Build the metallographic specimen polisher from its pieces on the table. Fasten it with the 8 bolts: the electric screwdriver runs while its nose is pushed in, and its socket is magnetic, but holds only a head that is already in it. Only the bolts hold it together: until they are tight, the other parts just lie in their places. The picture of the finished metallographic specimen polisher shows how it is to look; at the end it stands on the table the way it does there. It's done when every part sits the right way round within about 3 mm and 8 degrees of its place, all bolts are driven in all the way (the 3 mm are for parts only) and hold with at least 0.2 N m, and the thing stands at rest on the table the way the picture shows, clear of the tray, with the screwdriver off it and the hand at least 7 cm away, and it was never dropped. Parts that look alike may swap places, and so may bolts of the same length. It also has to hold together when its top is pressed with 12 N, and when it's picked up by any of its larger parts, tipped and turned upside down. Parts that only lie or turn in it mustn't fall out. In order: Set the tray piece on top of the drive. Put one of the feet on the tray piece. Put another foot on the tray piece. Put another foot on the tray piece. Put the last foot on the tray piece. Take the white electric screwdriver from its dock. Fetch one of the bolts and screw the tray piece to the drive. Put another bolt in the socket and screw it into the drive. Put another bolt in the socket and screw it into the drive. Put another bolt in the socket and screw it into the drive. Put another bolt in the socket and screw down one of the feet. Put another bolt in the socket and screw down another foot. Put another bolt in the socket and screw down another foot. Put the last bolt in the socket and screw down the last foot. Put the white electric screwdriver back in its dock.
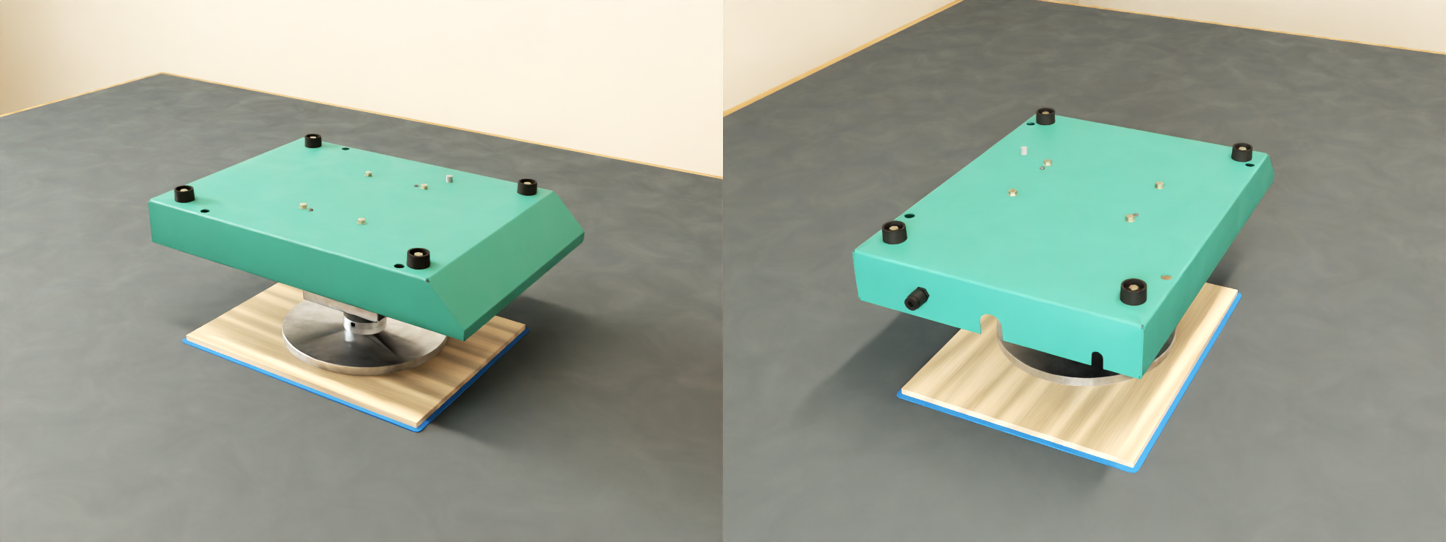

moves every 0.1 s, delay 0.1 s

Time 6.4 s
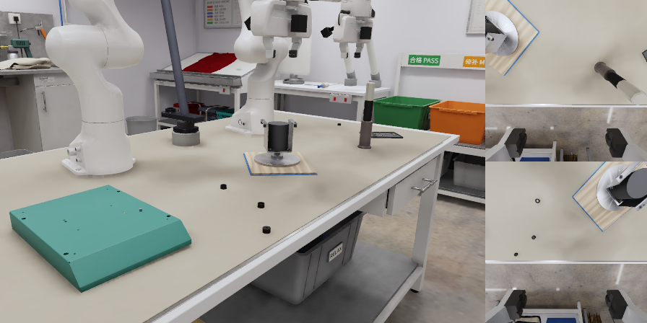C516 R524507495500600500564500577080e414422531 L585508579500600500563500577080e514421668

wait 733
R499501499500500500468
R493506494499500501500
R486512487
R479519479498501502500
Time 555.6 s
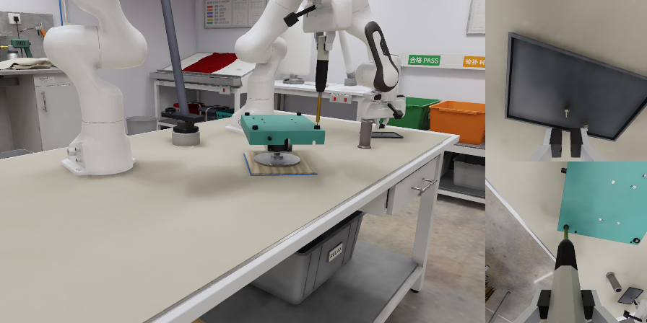C516 R553502522505600501472501596028e433429510 L643581660498600505406500467008e568445636

L500510499
L500507500
L500504500
L500502500
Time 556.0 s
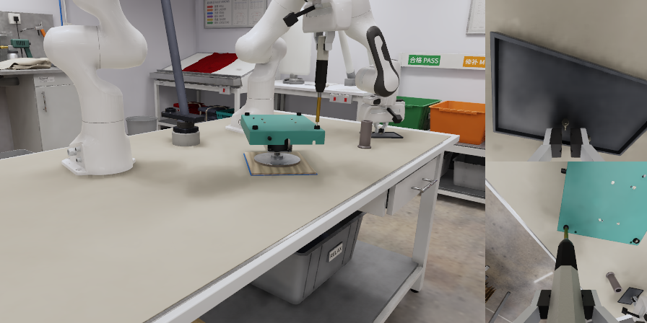C516 R553502522505600501472501596028e433429510 L642585660498600505406500467008e571448636

L500501500
hold
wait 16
R500501500 L500501501
hold
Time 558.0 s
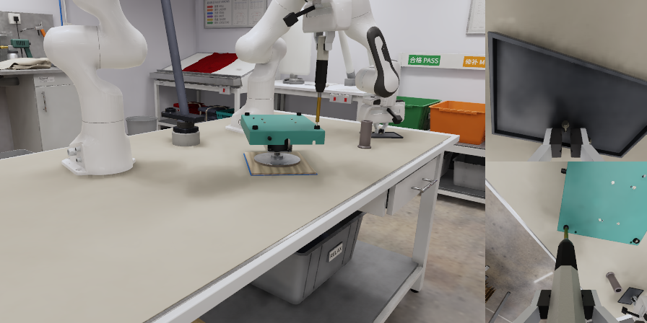C516 R553502522505600501472501596028e433429510 L642585660498600505406500467008e571448636

R500502500
L500500500500500500497
R499501500
hold
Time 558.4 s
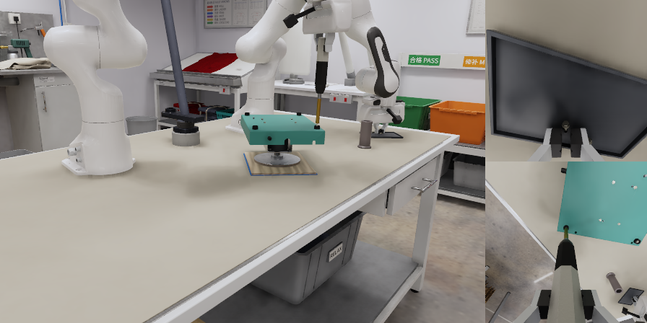C516 R553503522505600501472501596028e433429509 L642585660498600505406500467006e571448636

hold
L500500500500500500497
hold
hold
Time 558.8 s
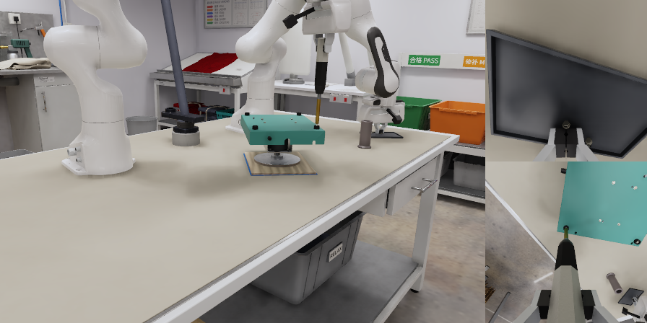C516 R553503522505600501472501596028e433429510 L642585660498600505406500467001e571448636

L500500500500500500507
hold
hold
L500495499
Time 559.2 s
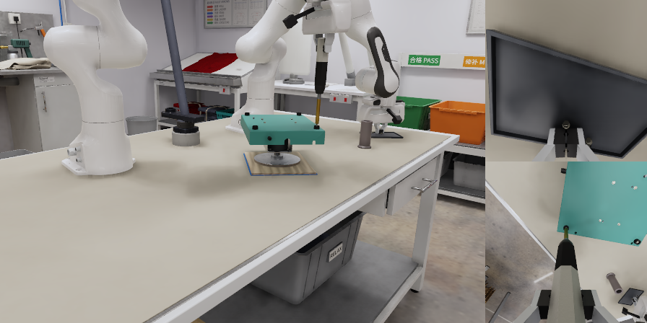C516 R553503522505600501472501596028e433429510 L642585660498600505406500467002e571448636

L499486498500501501507
L496477492499504503500
L489476481497508507500
L483477472496511510500
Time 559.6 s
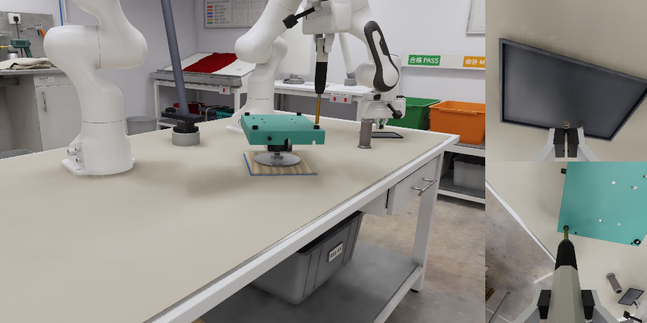C516 R553503522505600501472501596028e433429510 L641579658496600503404497471002e568445636

L480479470496512512500
L479480469495513512500
L479482470493513512500
L479483469492513512500
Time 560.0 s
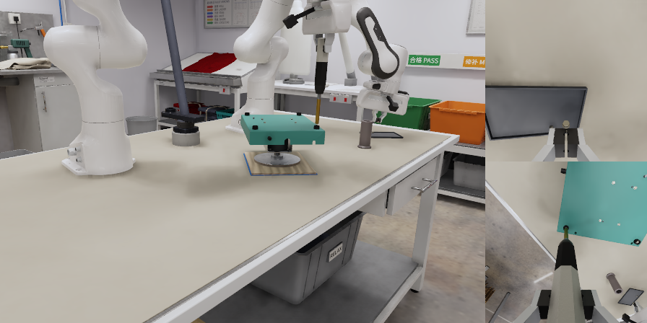C516 R553503522505600501472501596028e433429510 L634571647482598500403482487002e560438639

L478485468492513511500
L478486467492513511500
L478487467491513511500
L479487467491512511500
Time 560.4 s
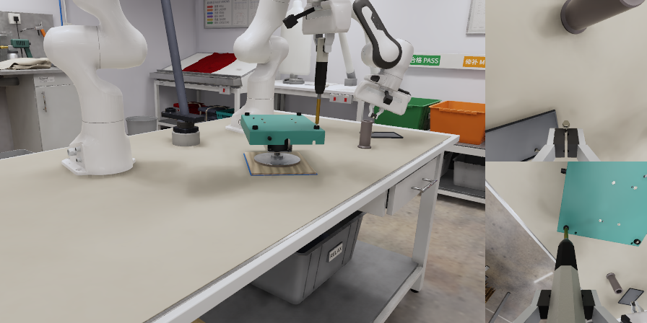C516 R553503522505600501472501596028e433429510 L624564632464593493407465511002e555434641

L480488466490512511500
L479489466489511511500
L479489468489511511500
L478489469489511511500
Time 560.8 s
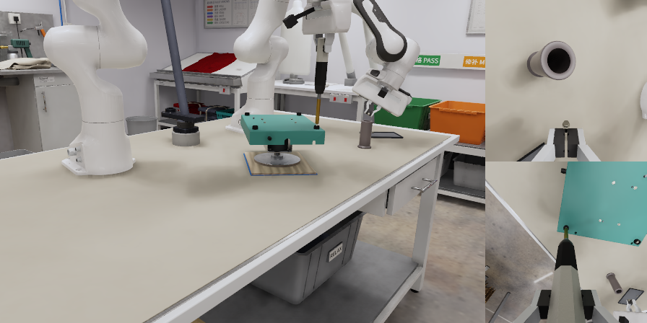C516 R553503522505600501472501596028e433429510 L616560620451586489415456530002e554434641

L478491468488511510500
L479492468487510510500
L479493468487509510500
L479494468487509510500
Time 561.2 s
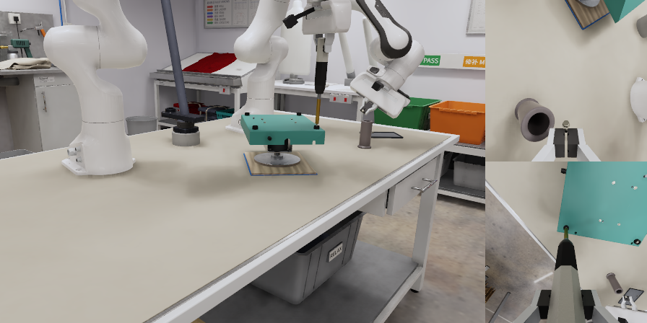C516 R553503522505600501472501596028e433429510 L606555605435575483430451553002e555435640

L480495468486509510500
L481495468486508509500
L481496469486507509500
L480497469485507509500
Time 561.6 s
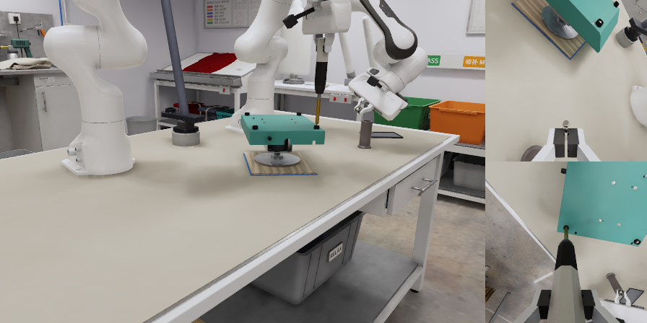C516 R553503522505600501472501596028e433429510 L597552591424562479445455570002e557437636

L479498470485507509500
L479499469485506509500
L479499468485506509500e507513486
L480501468484505509500
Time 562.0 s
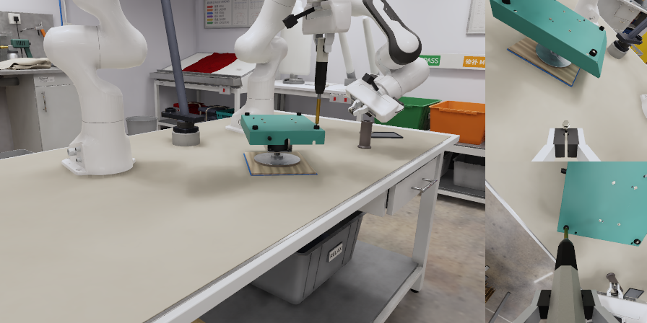C516 R553503522505600501472501596028e433429510 L589552578415547476458466584002e560441632

L479501468484504509500
L480503469484504509500
L479503468484503508500
L480504469484503508500
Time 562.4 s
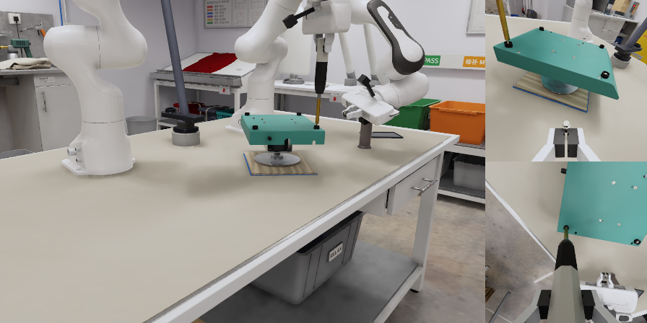C516 R553503522505600501472501596028e433429510 L580552565408530474468483593002e563447627

L481505471485502507500
L481504476488501506500
L479501482493500504500
L480498488496500502500
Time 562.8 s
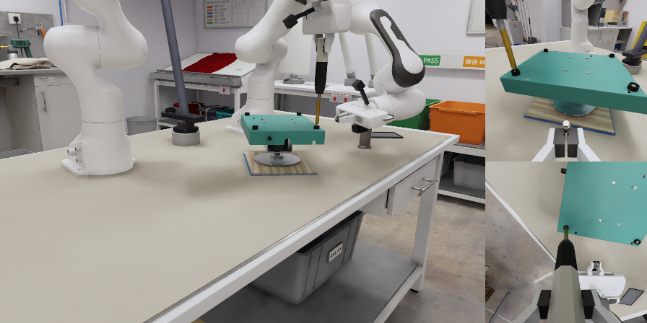C516 R553503522505600501472501596028e433429510 L572553553405516472471499596002e567454622

L483497493
L488498497500500500500
L493498498
L496499499
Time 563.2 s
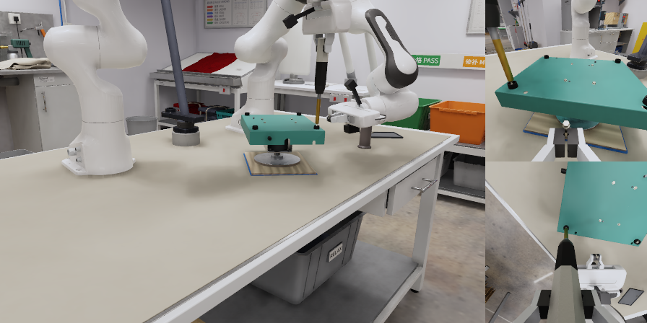C516 R553503522505600501472501596028e433429510 L565553551405514472472500596002e565453621

L498500499
hold
hold
L500500500
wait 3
